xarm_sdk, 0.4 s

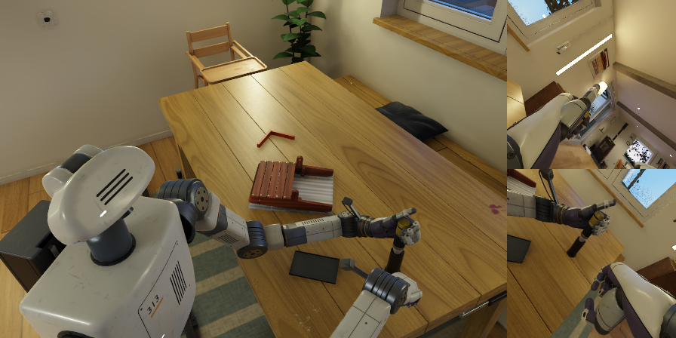R 579 235 153, 0 1 -100, 50 87 1, 7, tips 18 31 107, 18 62 107, 6 44 74, -10 40 66, -22 39 59. L 621 400 214, 44 -86 24, -80 -50 -33, 0, tips 69 -93 80, 22 -48 85, 5 -40 79, -11 -41 77, -29 -44 74. Base. Camera 454 -347 1037, -26 73 -63, 96 28 -7
right.set_servo_cartesian([579.0, 235.1, 152.7, 179.7, -0.3, 150.0])
right.set_gripper_position(60)
right.move_thumb(18.0, 31.1, 106.9)
right.move_index(18.0, 62.2, 107.3)
right.move_middle(6.4, 43.5, 74.2)
right.move_ring(-10.1, 40.2, 66.1)
right.move_little(-21.6, 39.2, 59.4)
left.set_servo_cartesian([621.0, 399.5, 214.5, -54.6, -65.9, 174.2])
left.set_gripper_position(0)
left.move_thumb(68.7, -93.2, 79.9)
left.move_index(21.9, -47.8, 85.0)
left.move_middle(4.8, -40.0, 78.6)
left.move_ring(-11.0, -40.5, 77.5)
left.move_little(-28.8, -44.4, 73.7)
base.move(0.0, 0.0, 0.0)

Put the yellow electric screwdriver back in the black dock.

right.set_servo_cartesian([578.5, 234.9, 153.0, 179.6, -0.3, 150.0])
right.move_index(18.0, 62.0, 107.2)
right.move_middle(6.3, 43.7, 73.8)
right.move_ring(-10.1, 40.3, 65.9)
right.move_little(-21.5, 39.1, 59.4)
left.set_servo_cartesian([621.3, 399.7, 211.2, -55.5, -66.2, 175.0])
left.move_thumb(64.7, -95.4, 80.1)
left.move_index(21.9, -46.3, 82.4)
left.move_middle(4.8, -40.8, 73.3)
left.move_ring(-11.1, -40.8, 74.3)
left.move_little(-28.8, -44.1, 72.3)
